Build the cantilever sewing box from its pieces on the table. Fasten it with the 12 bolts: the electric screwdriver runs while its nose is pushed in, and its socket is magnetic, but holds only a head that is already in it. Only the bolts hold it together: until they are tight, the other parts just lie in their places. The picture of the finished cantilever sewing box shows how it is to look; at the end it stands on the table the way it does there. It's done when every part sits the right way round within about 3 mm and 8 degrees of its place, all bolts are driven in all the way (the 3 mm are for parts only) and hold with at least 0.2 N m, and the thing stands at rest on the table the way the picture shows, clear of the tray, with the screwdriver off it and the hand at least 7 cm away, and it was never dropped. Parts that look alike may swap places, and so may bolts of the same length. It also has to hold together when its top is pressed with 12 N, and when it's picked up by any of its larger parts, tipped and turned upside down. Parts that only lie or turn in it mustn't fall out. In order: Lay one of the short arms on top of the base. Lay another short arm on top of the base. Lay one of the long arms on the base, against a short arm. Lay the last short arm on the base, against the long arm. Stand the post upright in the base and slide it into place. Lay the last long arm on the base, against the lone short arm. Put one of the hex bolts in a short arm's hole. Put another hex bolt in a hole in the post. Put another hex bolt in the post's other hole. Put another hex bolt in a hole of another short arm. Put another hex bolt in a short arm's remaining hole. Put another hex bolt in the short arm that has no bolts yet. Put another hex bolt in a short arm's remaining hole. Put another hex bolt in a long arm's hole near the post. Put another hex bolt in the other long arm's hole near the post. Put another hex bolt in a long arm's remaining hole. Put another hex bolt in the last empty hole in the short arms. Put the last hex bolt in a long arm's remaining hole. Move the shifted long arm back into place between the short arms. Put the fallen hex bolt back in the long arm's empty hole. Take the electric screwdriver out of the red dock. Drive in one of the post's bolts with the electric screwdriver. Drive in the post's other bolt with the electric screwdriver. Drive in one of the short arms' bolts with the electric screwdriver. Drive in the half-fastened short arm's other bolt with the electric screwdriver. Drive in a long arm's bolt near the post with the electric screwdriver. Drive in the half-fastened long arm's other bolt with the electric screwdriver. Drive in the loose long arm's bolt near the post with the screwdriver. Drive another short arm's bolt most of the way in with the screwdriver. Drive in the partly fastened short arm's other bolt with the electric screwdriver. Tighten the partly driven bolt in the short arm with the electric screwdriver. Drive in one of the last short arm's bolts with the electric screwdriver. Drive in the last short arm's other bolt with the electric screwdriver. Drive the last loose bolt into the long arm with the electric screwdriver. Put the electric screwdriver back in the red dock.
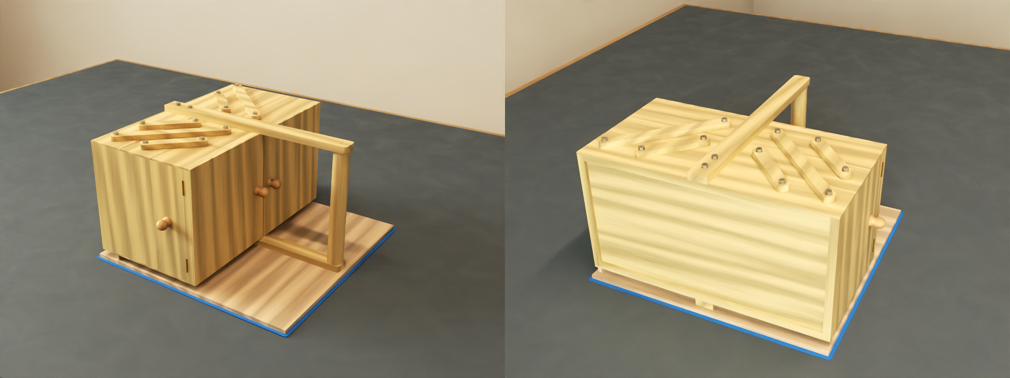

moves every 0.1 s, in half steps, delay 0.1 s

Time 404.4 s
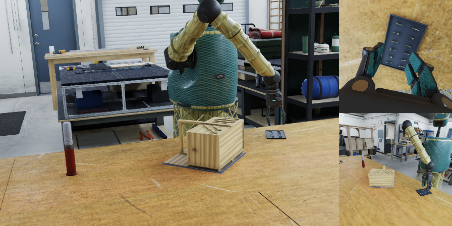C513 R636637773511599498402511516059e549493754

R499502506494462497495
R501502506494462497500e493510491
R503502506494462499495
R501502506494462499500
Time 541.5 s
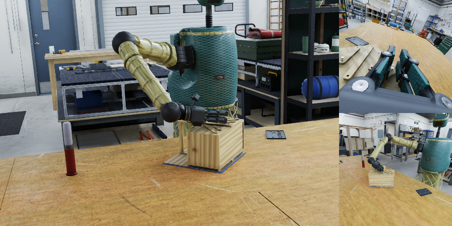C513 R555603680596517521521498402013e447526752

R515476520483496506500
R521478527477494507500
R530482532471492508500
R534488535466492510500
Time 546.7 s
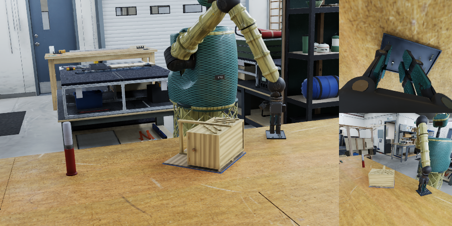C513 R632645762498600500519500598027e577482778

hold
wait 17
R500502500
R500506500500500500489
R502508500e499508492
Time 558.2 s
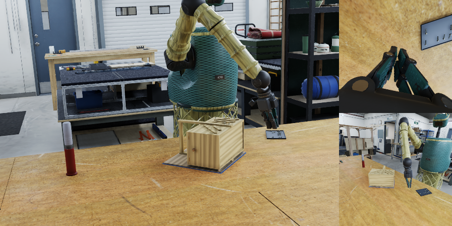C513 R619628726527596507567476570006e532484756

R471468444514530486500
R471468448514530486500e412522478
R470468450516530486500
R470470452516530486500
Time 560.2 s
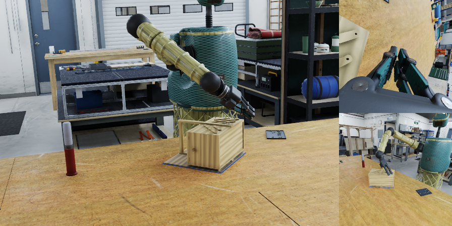C513 R584603688576563517562437453006e466506750

R463482493530518490500
R463480493530518490500
R462484495530516490500e456524510
R464488499530516490500
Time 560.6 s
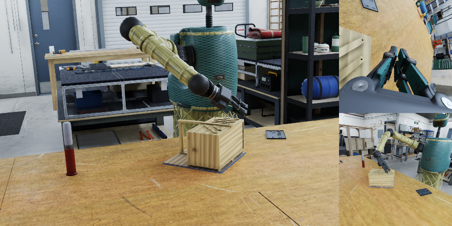C513 R576599687583553518550445433006e457510753

R461494503532516488500
R459496503532514488500
R459496505532512490500
R459494507532512490500
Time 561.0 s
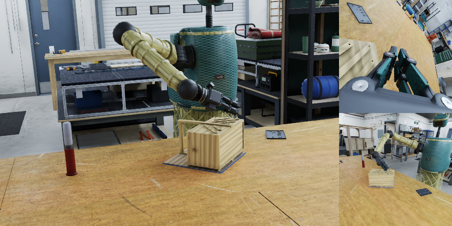C513 R567597687589541520537459417006e448515755

R458494511532512490500
R458496513532510490500
R459496517532510490500
R461498519532508490500
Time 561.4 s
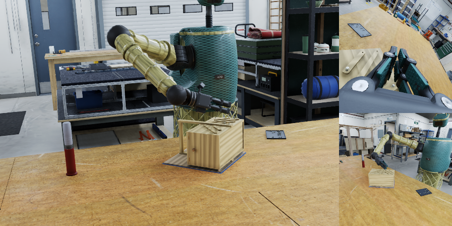C513 R558597689593530520527478406006e440519759

R467502518527506492500
R476506513523504495500
R483508508517502496500
R489508507510502497500
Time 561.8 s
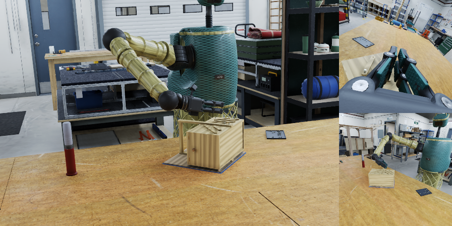C513 R551597692595521521522496403006e434522762

R495508505
R499506504
hold
hold
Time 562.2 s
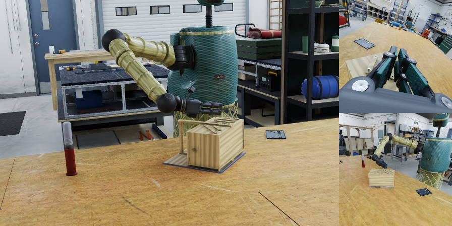C513 R550599693596520521521498402006e433523762

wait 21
R502500500
R502502498
R503506496
R503510492
R503514490
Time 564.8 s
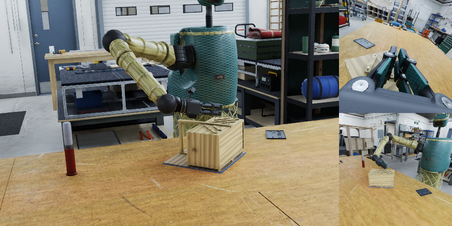C513 R550600692596520521521498402006e433524762

R505514493
R505512495
R503510496
R502506500
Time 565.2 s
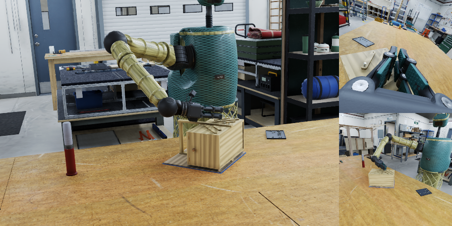C513 R551603691596520521522498402006e435525760

R502502502
R500500502
hold
hold
hold
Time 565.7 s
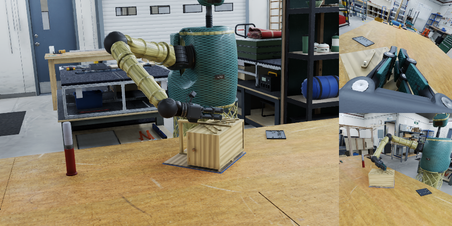C513 R551604691596520521521498402006e436526760

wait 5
R502500500
R502502500
hold
R502502502
R502502502
R502504502
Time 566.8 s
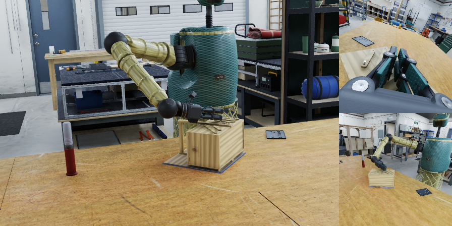C513 R551604691596520521521498402006e436526759

R502504500502500500500
hold
hold
hold
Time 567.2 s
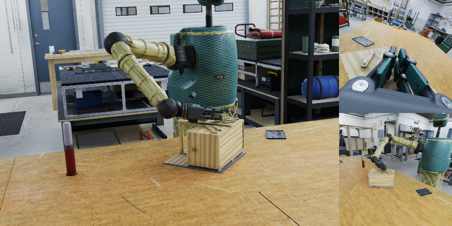C513 R551604691596519521521499402006e436526759

hold
hold
Re510488497
hold
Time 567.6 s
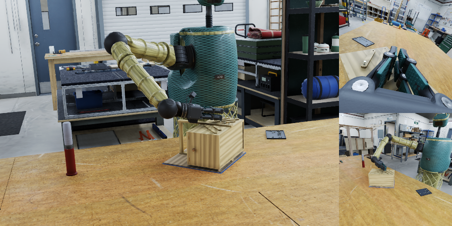C513 R551604691596519521521499402006e436526759

R502502502
hold
hold
R502504500
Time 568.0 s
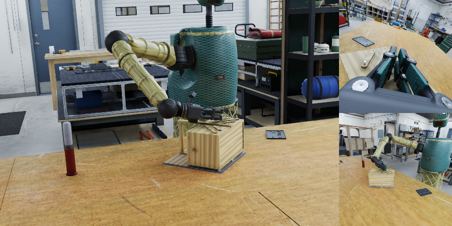C513 R551604691596519521521499402006e437525759

hold
R502502502
hold
hold
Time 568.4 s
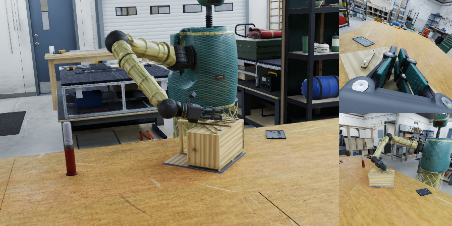C513 R551604691596519521521499402006e437525759

R500504502
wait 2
R500502500
hold
R500504498
R502502498
hold
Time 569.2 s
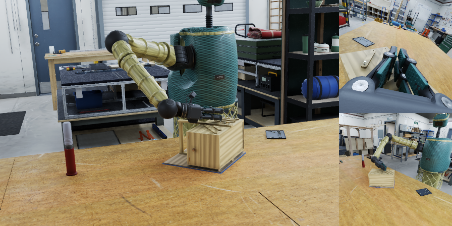C513 R551604691596519521521499402006e437525759

R504504501
R502502502
hold
hold
hold
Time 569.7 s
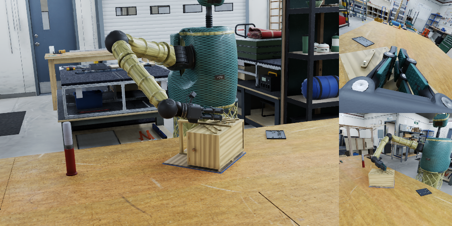C513 R551604691596519521521499402006e437525759

R502502502
hold
hold
Re519478492
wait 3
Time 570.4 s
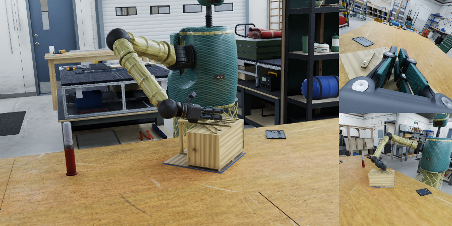C513 R551604691596519521521499402006e439522758

R500502502
R498502502
hold
hold
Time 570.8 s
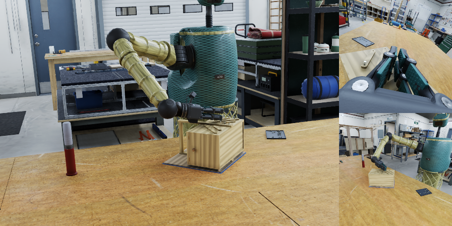C513 R551604691596519521521499402006e439522758

R498502500
hold
R500502498
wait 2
R500502498
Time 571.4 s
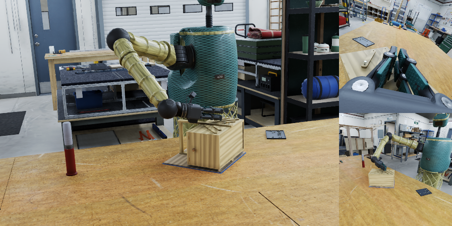C513 R551604691596519521522499402006e439522758

hold
hold
hold
Re508492499
hold
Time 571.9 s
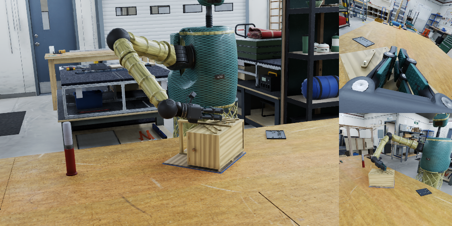C513 R551604691596519521521499402006e439522758

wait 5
R502504500
hold
R504502501
hold
R504502503
R504502503
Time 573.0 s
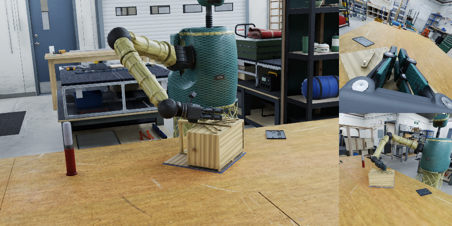C513 R551604691596519521521499402006e440521758

hold
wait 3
Re508494497
hold
hold
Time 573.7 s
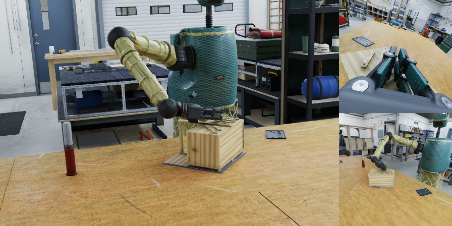C513 R551604691596519521521499402006e441520758

hold
R502500500
hold
R502502502
hold
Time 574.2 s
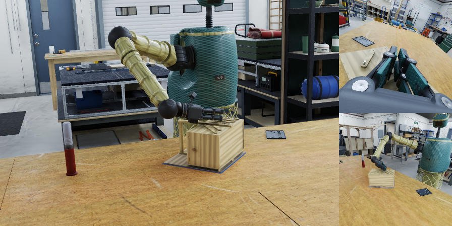C513 R551604691596520521521499402006e441520758

R502502502
R500502502
R500502502
R498502502
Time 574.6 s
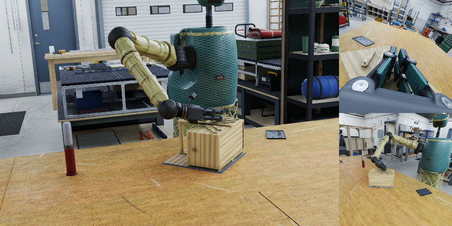C513 R551605691596520521521499402006e441520758

hold
hold
R500500500
hold
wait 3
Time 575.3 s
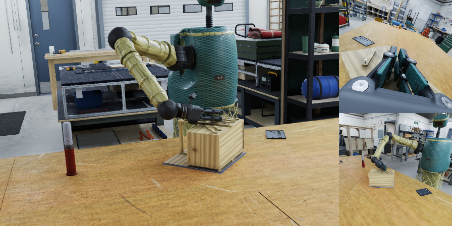C513 R551605691596519521521499402006e441521758

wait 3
R502502500
R504504501
R504504501
R502502500
R502502500
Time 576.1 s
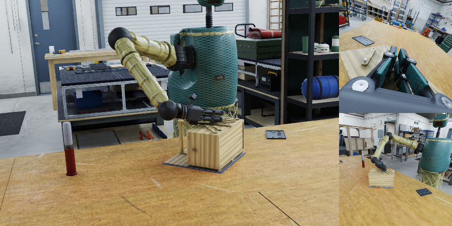C513 R551606691596519521521499402006e441521757

hold
R502502502
hold
R501502504
hold
R499500504
R500500502
R502502500
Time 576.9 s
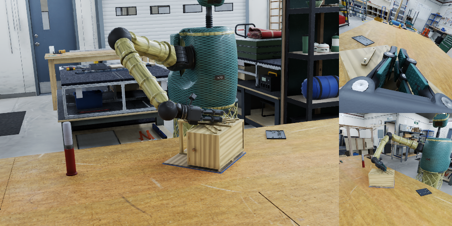C513 R551606691596519520521498402006e441521757

hold
R502500498
hold
R502502500
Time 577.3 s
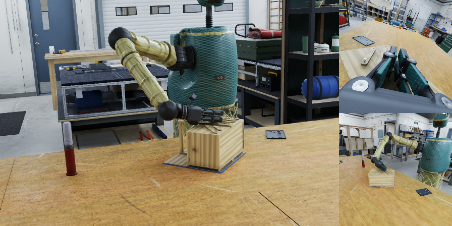C513 R551606691596519521522499402006e442521757

hold
R502500502
hold
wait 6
Re515486494
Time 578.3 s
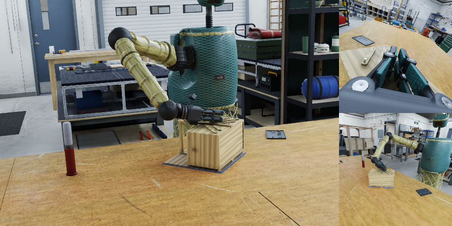C513 R551606691596519521521499402006e441521757

hold
R502502500
hold
hold
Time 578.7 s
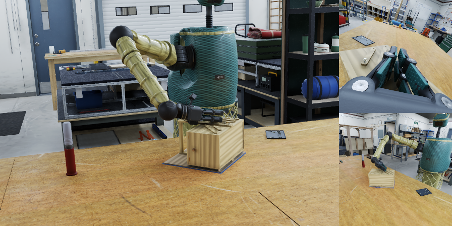C513 R551606691596519521521499402006e443519757

hold
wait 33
R502502502500500500514
R502502502500500500507
R502500500
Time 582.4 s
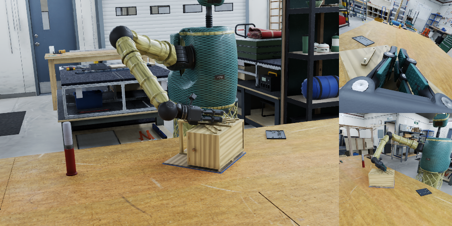C513 R551606691596519521521499402009e443520756

hold
hold
hold
R500498500
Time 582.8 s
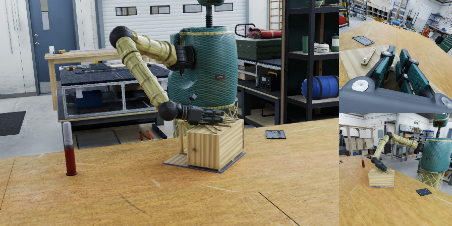C513 R551606691596519521521499402013e443520756

R500492500
R502488500498500500500
R506484503494498501500
R507480505488496500500
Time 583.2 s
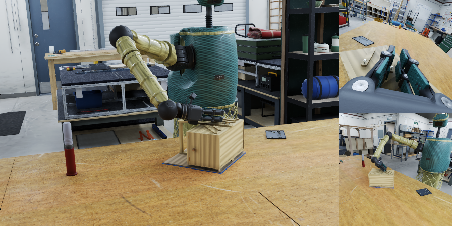C513 R551605691596519521521499402013e443519757

R511474508482496500500
R515474512476496501500
R518478515471494502500
R522484517467492502500
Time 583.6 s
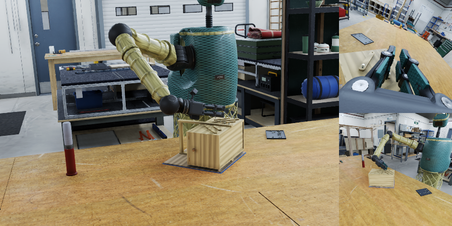C513 R553601692595522521524486404013e442516759

R522488517464490501500
R520490517464490501500
R520494517464490501500
R522496517464488501500
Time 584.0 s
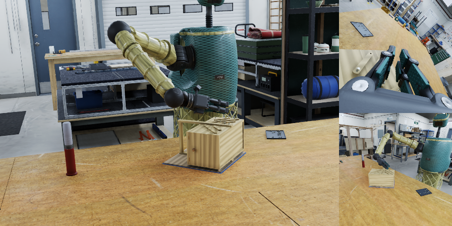C513 R558598696594528520530463412013e441513761

R524496517464488501500
R522498517464488501500
R520500517466486501500
R520500517466486501500
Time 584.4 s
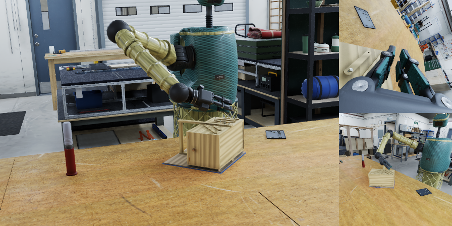C513 R562597699592534520538441429013e440512762

R522500517466486501500
R520500517466486501500
R520500517466486501500
R522502517466484501500
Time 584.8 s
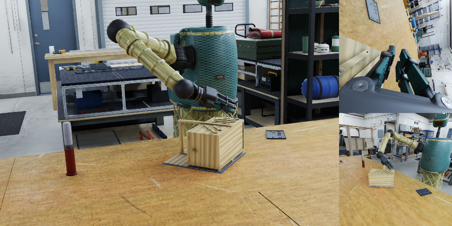C513 R567597703589540520545425451013e440512762

R524504519466484501500
R524502517466484501500
R522502517466484501500
R520504517466482501500
